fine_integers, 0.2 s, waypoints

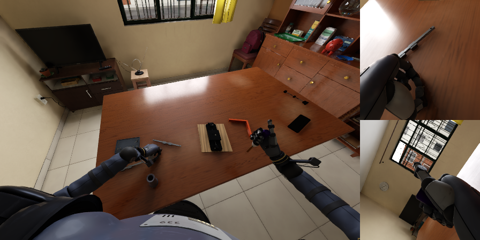R 469 -252 258, 8 95 29, 98 -12 13, 0, tips 66 97 77, 21 34 77, 5 31 67, -11 28 62, -27 38 70. L 391 192 -6, -6 -18 -98, -94 34 0, 0, tips 18 -40 105, 20 -53 106, 7 -44 63, -10 -42 57, -22 -42 51. Base. Head 9 50. Camera 125 12 695, 63 10 -77, 16 -99 0
46855,-25181,25781,-9939,-10463,-15096,0,6604,9660,7663,2129,3433,7665,516,3063,6729,-1091,2813,6159,-2736,3781,7038,39088,19246,-630,17126,-24395,1668,0,1803,-3957,10452,1952,-5291,10610,683,-4441,6328,-1021,-4150,5665,-2168,-4216,5126,0,0,0,1629,8733

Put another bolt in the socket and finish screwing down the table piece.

46905,-25130,25813,-9971,-10496,-15076,0,6429,9545,7973,2196,3455,7095,514,3296,6182,-1172,3047,5729,-2739,3811,6760,39071,19326,-837,17116,-24379,1625,0,1827,-4364,10314,2026,-5035,10529,685,-4445,6316,-1011,-4327,5576,-2104,-4141,5173,2,0,-1,1612,8733
